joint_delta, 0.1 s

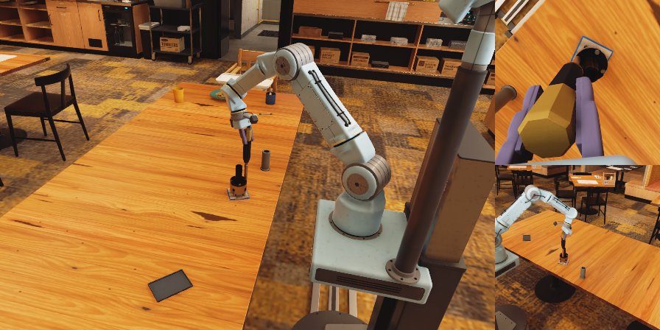R joints 27 42 -7 87 -22 86 -32, 488 -270 256, -32 17 -93, 47 88 0, 30. Torso joints 576. Base. Camera 219 992 881, 17 -85 -49, -97 -22 4

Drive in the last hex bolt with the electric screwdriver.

R500504500503504490504491 B500500500
